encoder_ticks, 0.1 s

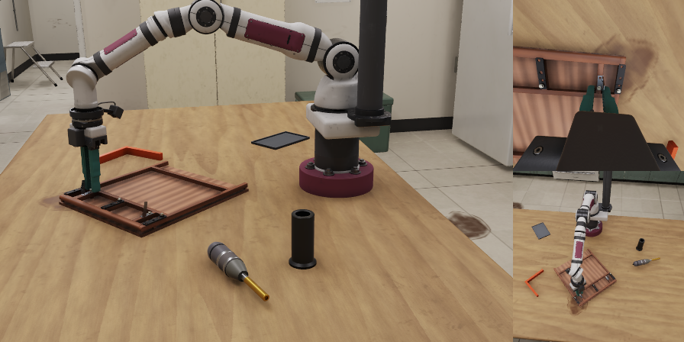R joints 1 65 55 -18 69 -61, 550 -10 796, 3 1 -100, 66 -75 2, 14. Camera 360 1285 1254, -13 -94 -33, -99 14 -2
2062,2784,2672,1841,2831,1350,14

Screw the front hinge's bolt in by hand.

2062,2785,2669,1840,2835,1347,14
